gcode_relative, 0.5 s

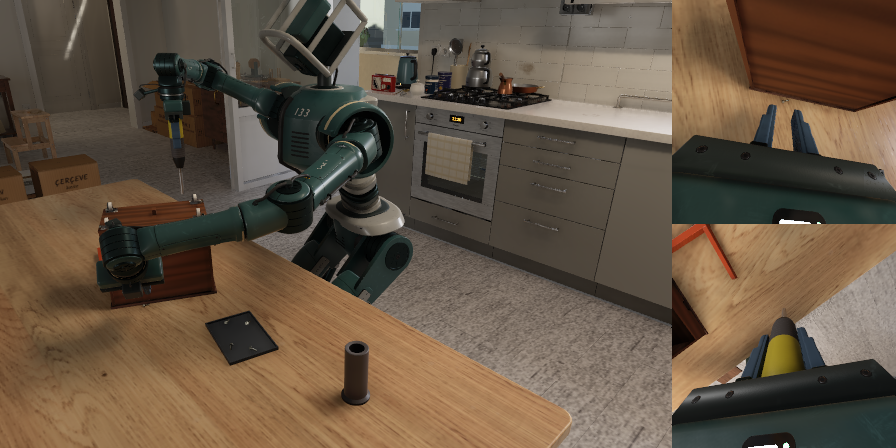R 387 -217 256, 1 0 -100, -18 -98 0, 37. L 576 252 68, -11 -67 -74, -99 16 1, 22. Base. Camera 632 1227 577, -43 -82 -38, -89 46 1

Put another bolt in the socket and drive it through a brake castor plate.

T1 G91 G1 X0.0 Y0.0 Z0.0 A0.0 B0.0 C0.0 S0.9
T2 G91 G1 X-1.8 Y-7.0 Z-8.7 A0.5 B-0.1 C0.5 S18.3
